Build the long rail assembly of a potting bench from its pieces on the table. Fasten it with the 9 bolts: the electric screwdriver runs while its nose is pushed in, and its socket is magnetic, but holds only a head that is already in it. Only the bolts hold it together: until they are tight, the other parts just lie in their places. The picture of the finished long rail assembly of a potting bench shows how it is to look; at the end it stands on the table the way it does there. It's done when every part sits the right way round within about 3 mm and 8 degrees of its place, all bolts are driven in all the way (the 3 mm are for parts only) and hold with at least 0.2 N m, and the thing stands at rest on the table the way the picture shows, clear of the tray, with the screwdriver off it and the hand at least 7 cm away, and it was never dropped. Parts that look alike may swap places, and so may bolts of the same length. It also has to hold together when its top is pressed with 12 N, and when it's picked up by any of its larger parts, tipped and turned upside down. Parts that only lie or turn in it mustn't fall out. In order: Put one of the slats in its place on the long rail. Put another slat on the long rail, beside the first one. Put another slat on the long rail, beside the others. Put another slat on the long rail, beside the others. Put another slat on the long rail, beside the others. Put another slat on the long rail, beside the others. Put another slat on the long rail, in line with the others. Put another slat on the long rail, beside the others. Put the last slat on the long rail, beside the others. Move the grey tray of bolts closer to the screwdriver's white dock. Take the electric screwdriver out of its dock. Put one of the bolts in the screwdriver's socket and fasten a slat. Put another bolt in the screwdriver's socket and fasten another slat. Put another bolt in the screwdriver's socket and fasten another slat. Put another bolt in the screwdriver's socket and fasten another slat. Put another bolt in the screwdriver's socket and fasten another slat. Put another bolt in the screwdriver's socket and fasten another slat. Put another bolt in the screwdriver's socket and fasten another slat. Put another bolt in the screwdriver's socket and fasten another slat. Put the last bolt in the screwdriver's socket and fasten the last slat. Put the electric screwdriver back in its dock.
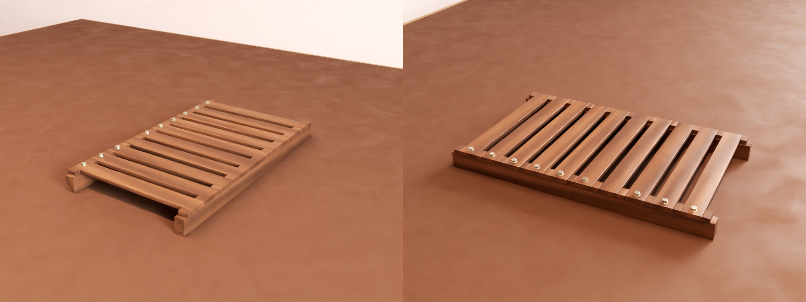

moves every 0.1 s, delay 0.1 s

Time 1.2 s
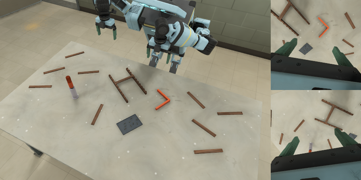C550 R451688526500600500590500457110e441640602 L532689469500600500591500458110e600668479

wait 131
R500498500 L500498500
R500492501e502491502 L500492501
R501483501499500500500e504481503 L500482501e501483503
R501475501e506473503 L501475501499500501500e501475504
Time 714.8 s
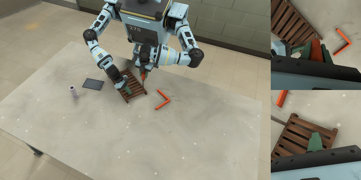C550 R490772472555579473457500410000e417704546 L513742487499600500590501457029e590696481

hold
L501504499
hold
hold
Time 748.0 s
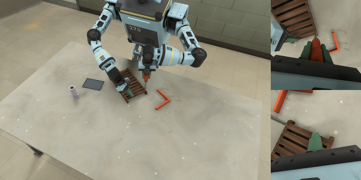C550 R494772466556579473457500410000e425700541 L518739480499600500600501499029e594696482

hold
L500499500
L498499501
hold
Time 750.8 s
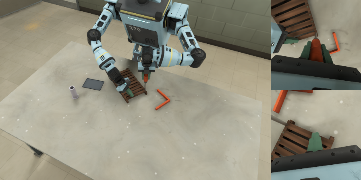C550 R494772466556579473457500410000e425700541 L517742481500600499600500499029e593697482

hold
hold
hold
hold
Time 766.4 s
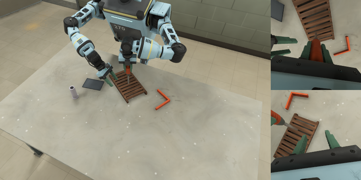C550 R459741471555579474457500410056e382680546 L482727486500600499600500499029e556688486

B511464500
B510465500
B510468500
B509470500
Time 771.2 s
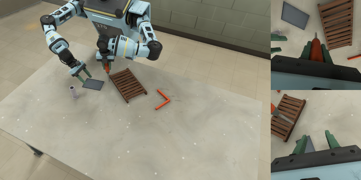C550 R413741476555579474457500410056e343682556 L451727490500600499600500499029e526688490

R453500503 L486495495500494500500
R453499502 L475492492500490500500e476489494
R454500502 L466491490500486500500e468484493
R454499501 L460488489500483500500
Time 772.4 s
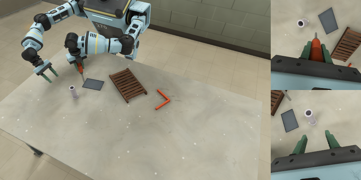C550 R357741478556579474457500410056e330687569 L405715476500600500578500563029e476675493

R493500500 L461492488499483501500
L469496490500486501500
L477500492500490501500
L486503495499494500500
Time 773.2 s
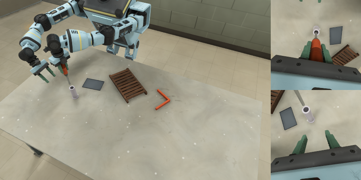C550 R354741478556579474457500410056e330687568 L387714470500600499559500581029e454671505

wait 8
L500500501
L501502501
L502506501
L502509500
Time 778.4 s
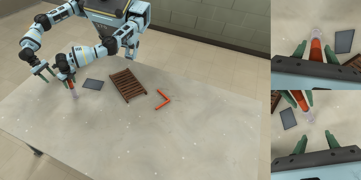C550 R354741478556579474457500410056e330687568 L388747470500600499559501581056e458689503

L500487500
L500479500
L500471500
L501467500
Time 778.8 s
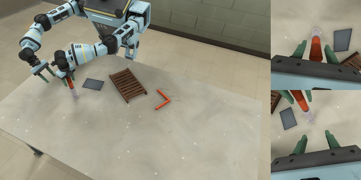C550 R354741478556579474457500410056e330687568 L388740470500600499559501581056e458686502

L501464500
L501465500
L500470500
L499476500
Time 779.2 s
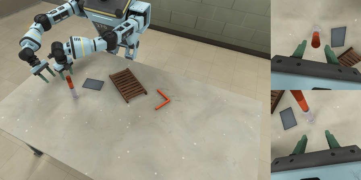C550 R354741478556579474457500410056e330687568 L388724470500600499559501581056e458677502

L499482500
L499489500
L500495500
L500499501
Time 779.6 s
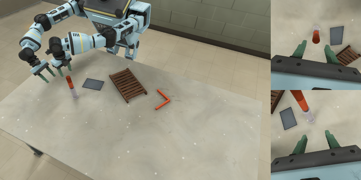C550 R354741478556579474457500410056e330687568 L388718470500600499559501581056e457673503

L500500500
hold
hold
hold
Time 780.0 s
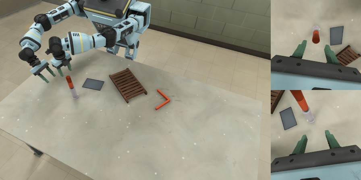C550 R354741478556579474457500410056e330687568 L388718470500600499559501581056e457673503

hold
hold
hold
hold
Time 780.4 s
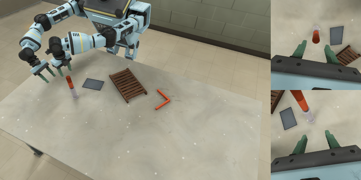C550 R354741478556579474457500410056e330687568 L388718470500600499559501581056e457673503

done
